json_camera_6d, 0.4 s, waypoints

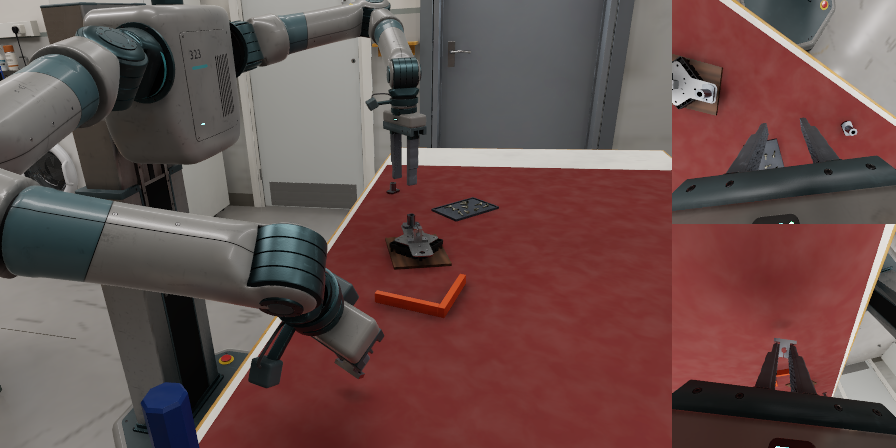R 21 175 671, 26 52 82, -77 -40 50, 18. L 177 -122 1301, 6 93 37, -42 -32 85, 60. Base. Camera 488, -6 -92 -38
{"right": {"position": [0.021, 0.175, 0.671], "rotation": [-0.584, 0.757, -0.292, -0.769, -0.402, 0.497], "gripper": 0.018}, "left": {"position": [0.177, -0.122, 1.301], "rotation": [-0.904, 0.206, -0.375, -0.425, -0.316, 0.848], "gripper": 0.060}, "base": [0.000, 0.000, 0.000]}

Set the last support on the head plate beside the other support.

{"right": {"position": [0.021, 0.158, 0.759], "rotation": [-0.285, 0.953, -0.105, -0.853, -0.203, 0.480], "gripper": 0.000}, "left": {"position": [0.180, -0.160, 1.397], "rotation": [-0.821, 0.253, -0.511, -0.568, -0.280, 0.774], "gripper": 0.060}, "base": [0.000, 0.000, 0.000]}
